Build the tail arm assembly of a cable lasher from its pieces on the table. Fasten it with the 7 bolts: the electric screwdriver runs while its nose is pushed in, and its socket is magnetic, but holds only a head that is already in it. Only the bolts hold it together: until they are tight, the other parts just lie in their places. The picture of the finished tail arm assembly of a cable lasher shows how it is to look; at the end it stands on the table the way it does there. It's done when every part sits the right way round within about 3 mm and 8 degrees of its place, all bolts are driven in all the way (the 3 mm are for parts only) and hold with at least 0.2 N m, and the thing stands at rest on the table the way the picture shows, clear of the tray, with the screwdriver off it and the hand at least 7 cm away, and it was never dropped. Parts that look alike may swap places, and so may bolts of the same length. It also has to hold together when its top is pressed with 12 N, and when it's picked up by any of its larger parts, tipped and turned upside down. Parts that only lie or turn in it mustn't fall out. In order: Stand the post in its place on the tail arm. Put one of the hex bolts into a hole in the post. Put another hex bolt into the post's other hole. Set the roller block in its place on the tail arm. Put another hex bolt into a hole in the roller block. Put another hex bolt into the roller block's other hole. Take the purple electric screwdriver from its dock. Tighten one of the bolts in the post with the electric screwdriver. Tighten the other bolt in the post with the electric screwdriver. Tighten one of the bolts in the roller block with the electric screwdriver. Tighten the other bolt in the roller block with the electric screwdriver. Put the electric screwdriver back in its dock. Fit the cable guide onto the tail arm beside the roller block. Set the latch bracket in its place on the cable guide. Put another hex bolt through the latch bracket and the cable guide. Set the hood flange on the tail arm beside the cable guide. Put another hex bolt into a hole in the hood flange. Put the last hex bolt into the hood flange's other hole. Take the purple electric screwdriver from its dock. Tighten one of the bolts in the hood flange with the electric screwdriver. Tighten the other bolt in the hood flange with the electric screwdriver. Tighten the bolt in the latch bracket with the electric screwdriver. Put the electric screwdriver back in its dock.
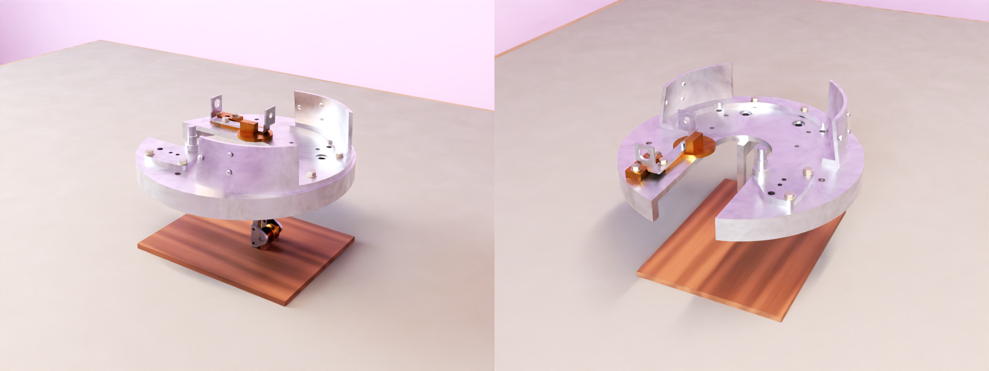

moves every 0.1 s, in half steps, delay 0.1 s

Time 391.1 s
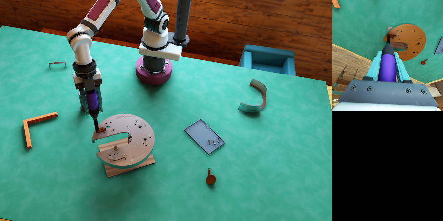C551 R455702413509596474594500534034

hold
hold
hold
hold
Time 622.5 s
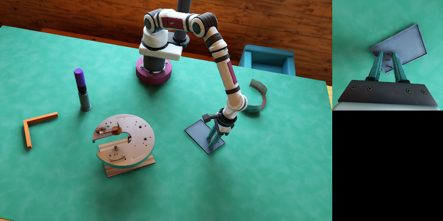C551 R562758424480598497488500599027

hold
R498506501500500500473
hold
hold
hold
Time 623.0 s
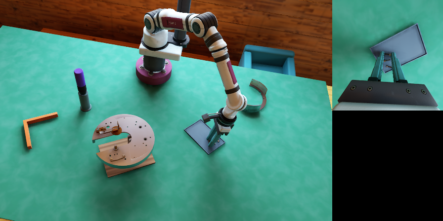C551 R562758424480598497488500599019

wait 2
R499502498
R499494498
R500482500
R500468500
R500468500
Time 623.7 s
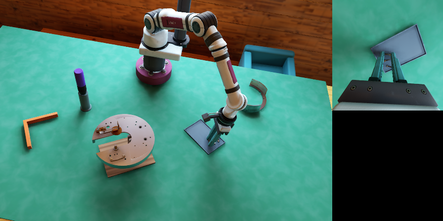C551 R562755424480598497488501599019

R498482501
hold
R500500500
hold
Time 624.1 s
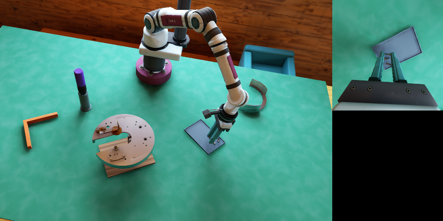C551 R562752424480598497488500599019

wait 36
R494496499500502500500
R483490497500506500500
R467488494500512500500
R449492490501520502500
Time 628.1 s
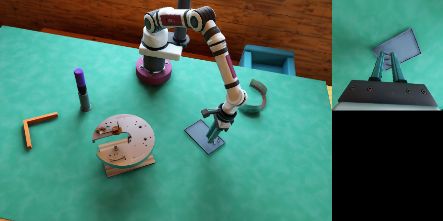C551 R559751424480598498491501600019

R434498486501526502500
R421502485500530503500
R422508487498528501500
R435518488500524500500
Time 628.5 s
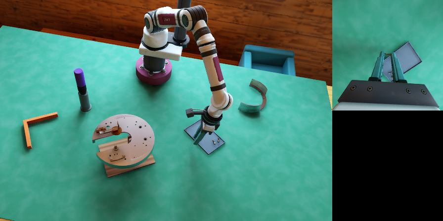C551 R543751420480598502513500599019

R454524491501518502500
R476526497500510503500
R492524499
R497518500
